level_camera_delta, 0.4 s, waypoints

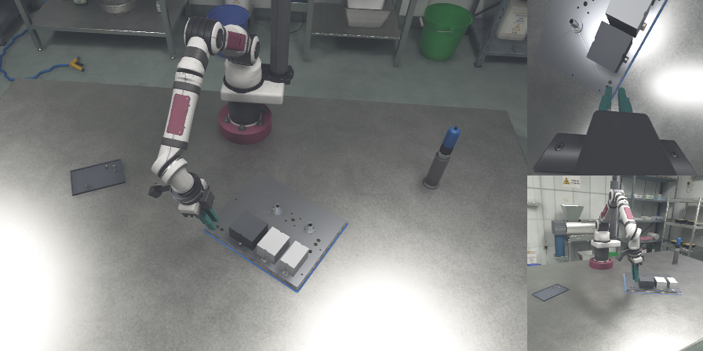R -124 883 614, 26 96 11, -22 18 -96, 11. Camera 965, 0 76 65, 100 0 0

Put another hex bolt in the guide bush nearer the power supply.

R437501549522571499500
